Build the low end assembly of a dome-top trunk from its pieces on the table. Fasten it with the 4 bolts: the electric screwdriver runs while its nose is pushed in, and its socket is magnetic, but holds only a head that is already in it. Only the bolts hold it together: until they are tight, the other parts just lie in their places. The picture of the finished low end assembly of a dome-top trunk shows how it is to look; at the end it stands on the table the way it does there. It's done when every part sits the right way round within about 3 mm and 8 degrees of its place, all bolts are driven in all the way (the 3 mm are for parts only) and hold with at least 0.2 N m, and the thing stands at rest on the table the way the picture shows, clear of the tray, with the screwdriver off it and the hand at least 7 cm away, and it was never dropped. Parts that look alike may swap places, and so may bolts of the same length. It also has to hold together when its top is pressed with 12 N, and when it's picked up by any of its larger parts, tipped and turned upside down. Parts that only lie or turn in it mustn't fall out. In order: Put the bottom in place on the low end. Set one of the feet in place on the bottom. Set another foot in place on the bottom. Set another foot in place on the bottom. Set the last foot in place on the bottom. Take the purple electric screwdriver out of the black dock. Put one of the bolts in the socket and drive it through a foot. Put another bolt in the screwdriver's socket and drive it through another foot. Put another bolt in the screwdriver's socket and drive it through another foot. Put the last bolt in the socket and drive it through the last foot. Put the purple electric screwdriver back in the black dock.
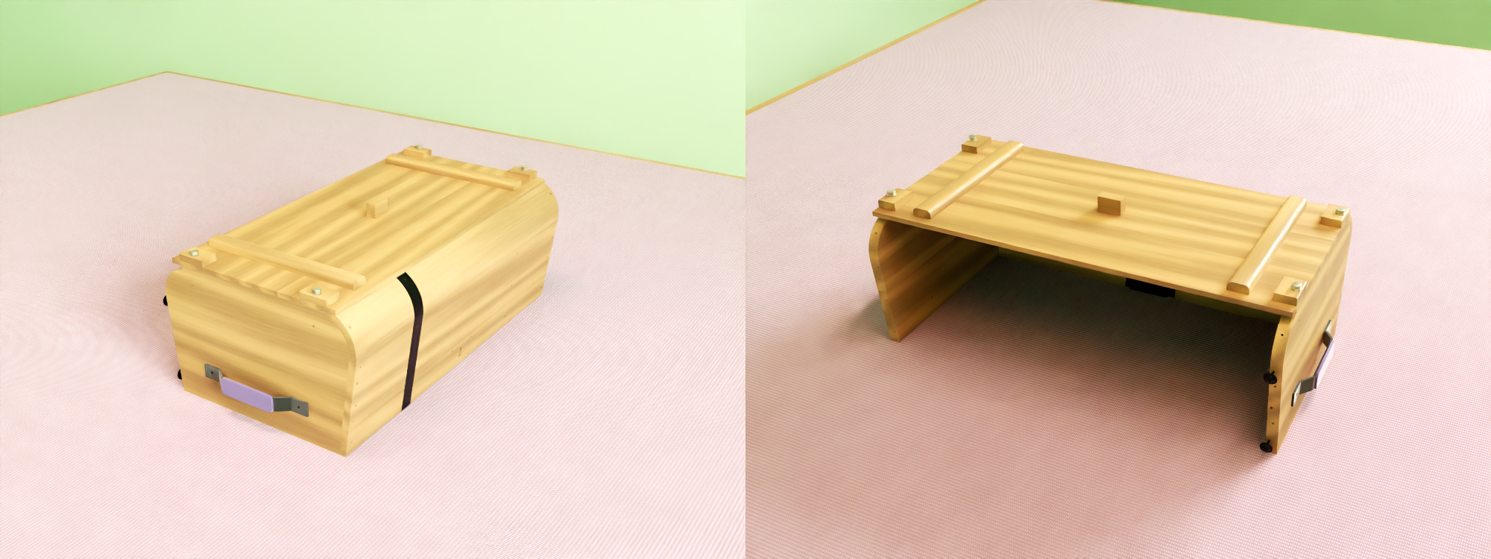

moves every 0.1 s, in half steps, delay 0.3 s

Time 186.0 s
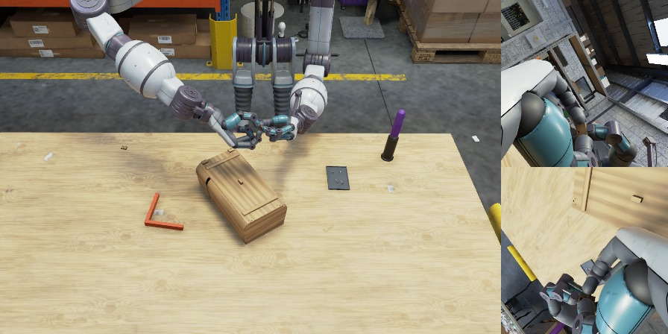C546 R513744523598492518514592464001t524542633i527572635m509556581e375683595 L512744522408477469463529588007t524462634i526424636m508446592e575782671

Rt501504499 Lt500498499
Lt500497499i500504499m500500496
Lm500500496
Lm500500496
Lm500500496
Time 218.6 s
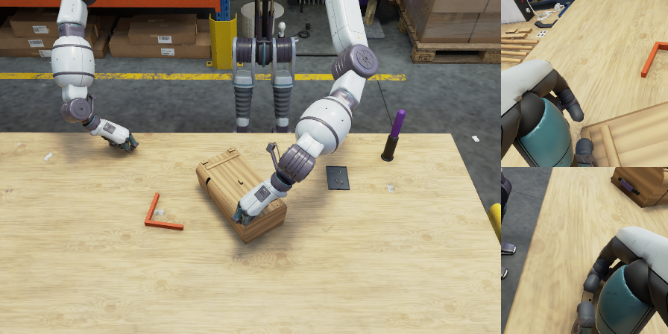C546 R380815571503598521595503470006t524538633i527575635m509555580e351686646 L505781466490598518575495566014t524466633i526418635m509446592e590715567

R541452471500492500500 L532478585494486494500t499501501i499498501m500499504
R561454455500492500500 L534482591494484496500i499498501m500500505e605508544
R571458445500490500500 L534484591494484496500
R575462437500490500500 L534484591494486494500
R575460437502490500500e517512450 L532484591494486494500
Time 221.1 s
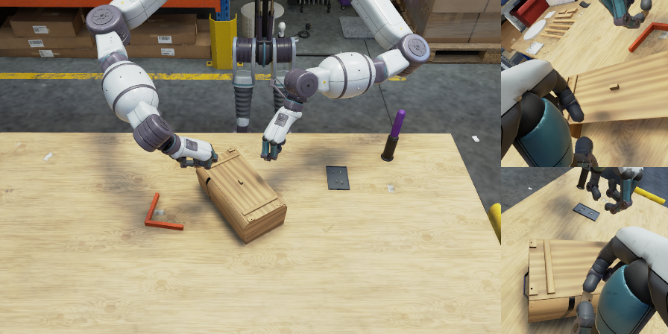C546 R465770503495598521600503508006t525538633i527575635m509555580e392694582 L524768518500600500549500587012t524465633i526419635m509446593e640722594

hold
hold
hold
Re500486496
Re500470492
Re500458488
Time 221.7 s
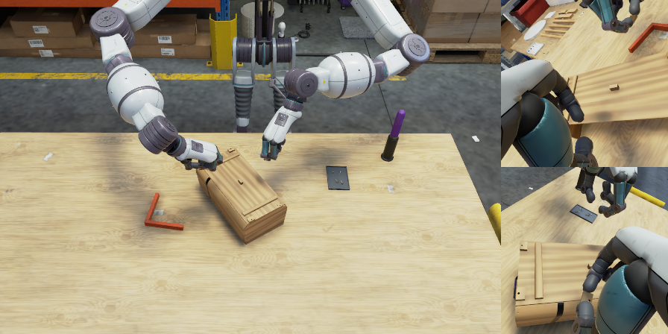C546 R467769502495598520600503509006t525538633i527575635m509555580e393694580 L524768518500600500549500587012t524465633i526419635m509446593e640722594

Re500458486
Re502458486
R500500500e502456486
Rt500503499e506454486
Re508462488
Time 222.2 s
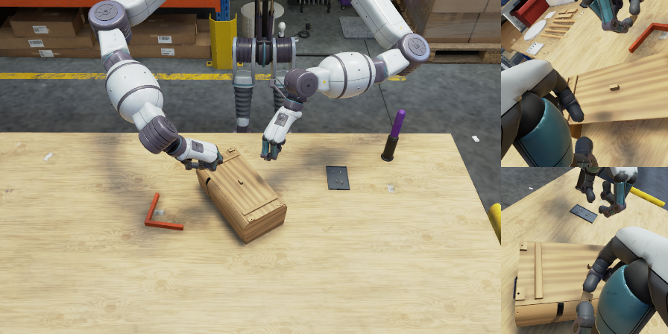C546 R467769502495598521600503509006t525538633i527575635m509555580e393684578 L524768518500600500549500587012t524465633i526419635m509446593e640722594

hold
Rt500504499i500496498
hold
hold
hold
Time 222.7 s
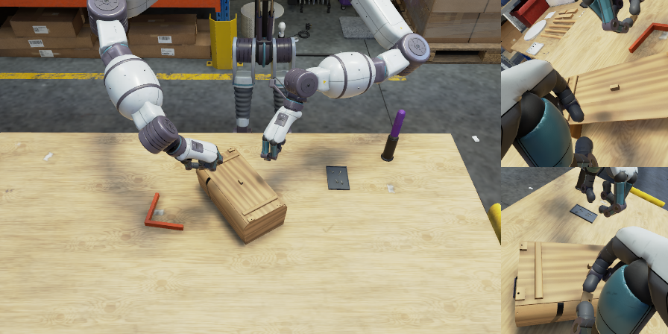C546 R467769502495598520600503509006t525538633i527574635m509555580e395677576 L524768518500600500549500587012t524465633i526419635m509446593e640721594

hold
hold
Rm500500501 B501503500
B502507500
B504512500
B506517500
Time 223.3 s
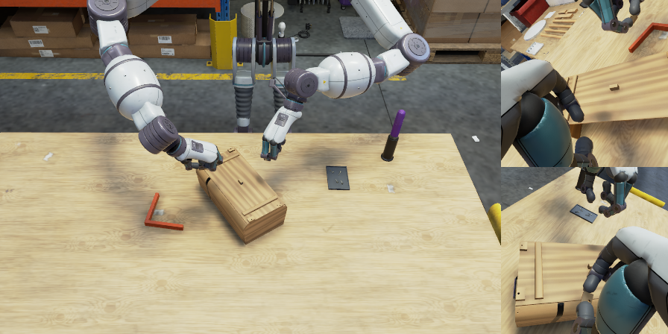C546 R467769502495598520600503509006t524538634i527574635m509555581e395677576 L524768518500600500549500587012t524465633i526419635m509446593e640721594

B508522500
B509526500
B510529500
B511532500
B512535500
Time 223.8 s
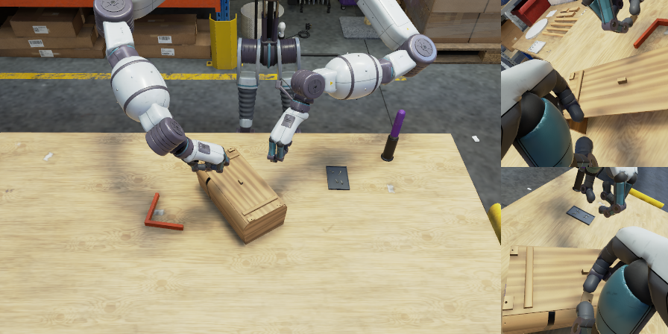C546 R476769499495598520600503509006t524538634i527574635m509555581e404677573 L534768515500600500549500587012t524465633i526419635m509446593e649721591

B512537500
B513538500
B513539500
B513539500
B513539500
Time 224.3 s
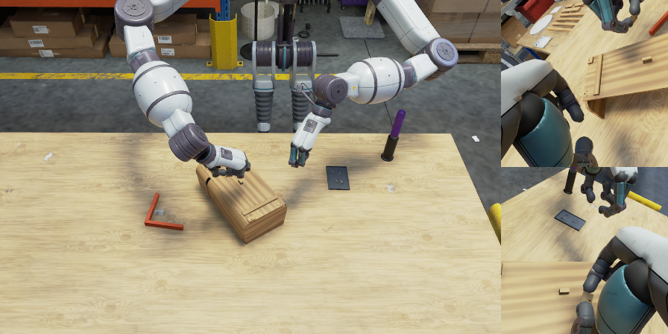C546 R495769493495598520600503509006t524538634i527574635m509555581e422677567 L552768509500600500549500587012t524465633i526419635m509446593e667721585

B513537500
B512536500
B511533500
B510530500
B509527501
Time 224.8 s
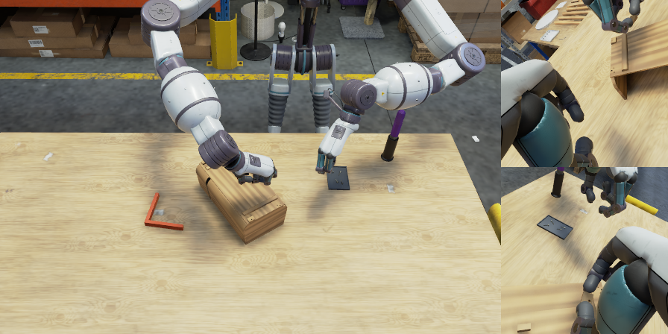C546 R515769487495598521600503509006t524538634i527574635m509555581e442677560 L572768502500600500549500587012t524465633i526419635m509446593e687721579

B508523501
B507519500
B505514500
B503509500
B501504500
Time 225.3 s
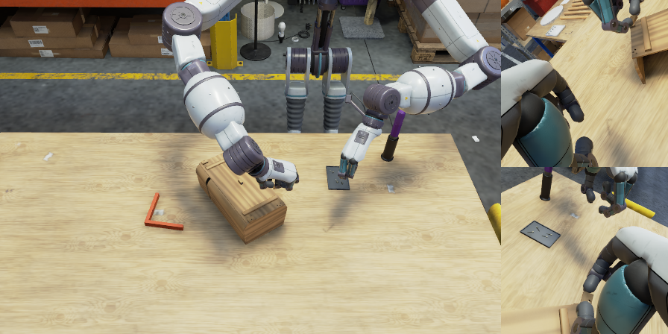C546 R528769482495598521600504509006t524538634i527574635m509555581e456677556 L585768498500600500549500587012t524465633i526419635m509446593e701721575

hold
hold
hold
hold
hold
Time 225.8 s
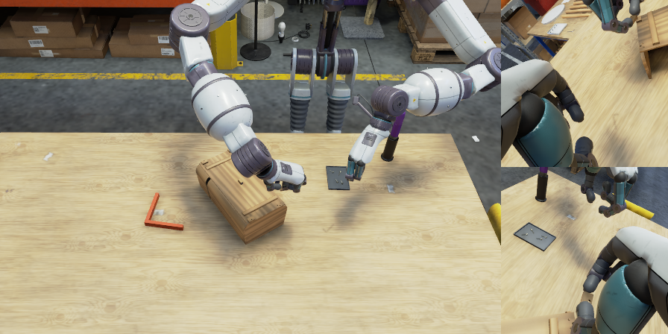C546 R531769482495598520600503509006t524538634i527574635m509555581e458677555 L588768497500600500549500587012t524465633i526419635m509446593e703721574

hold
hold
hold
hold
hold
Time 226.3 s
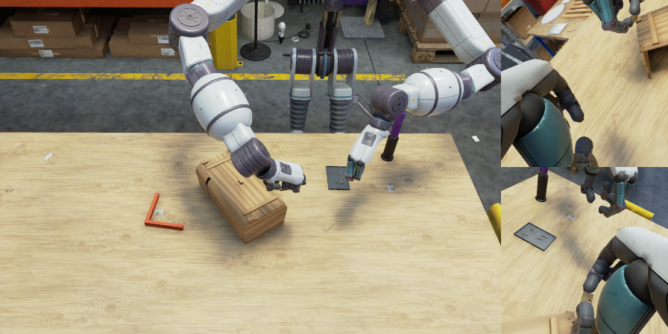C546 R531769481495598520600503509006t524538634i527574635m509555581e458677555 L588768497500600500549500587012t524465633i526419635m509446593e703721574

hold
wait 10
Ri501497499
hold
hold
hold
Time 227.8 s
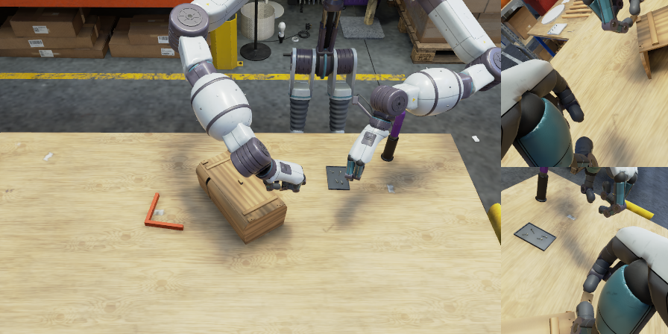C546 R531769481495598520600503509006t524538634i527575635m509555581e458677555 L588768497500600500549500587012t524465633i526419635m509446593e703721574

Rt499503498
Rm500500501
hold
Rt500503499
hold
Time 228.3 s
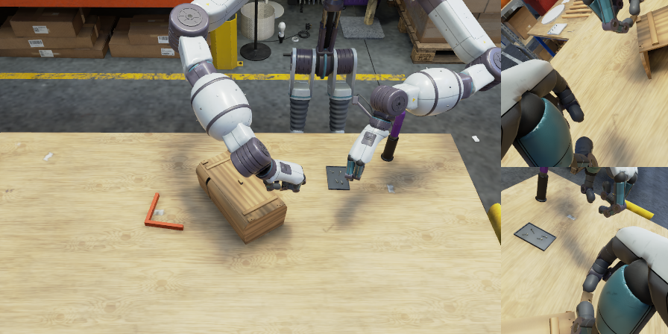C546 R531769481495598520600503509006t524538633i527575635m509555582e458677555 L588768497500600500549500587012t524465633i526419635m509446593e703721574

Rt500504499
hold
hold
Rt500503499
hold
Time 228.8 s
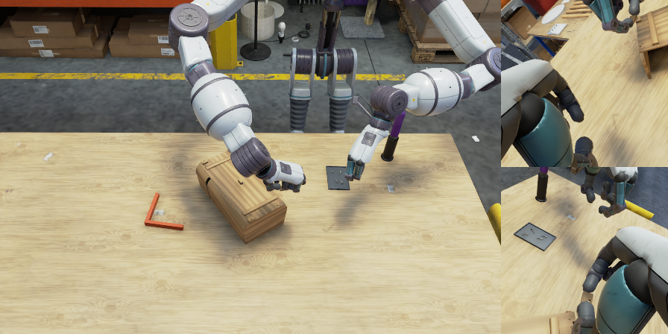C546 R531769481495598520600503509006t524539634i527575636m509555582e458677555 L588768497500600500549500587012t524465633i526419635m509446593e703721574

Rm500500501
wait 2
Ri500497499m500499501
R500502500500498500500
R500506500500492500500t501503499m500500501
R498512500500486500500m500500501
R498518500500480500500
R498522500500476500500t500502499i500498499m500500502
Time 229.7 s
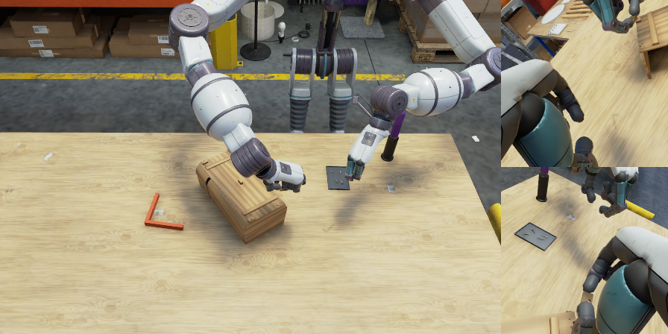C546 R530770482494598520599503513006t524538634i527575636m509555584e459677555 L588768497500600500549500587012t524465633i526419635m509446593e703721574

R498524498502470500500
R498526498502470500500
R498526498500470502500m500500501e538510479
R496528500500476502500
R498532500500484502500m500500501
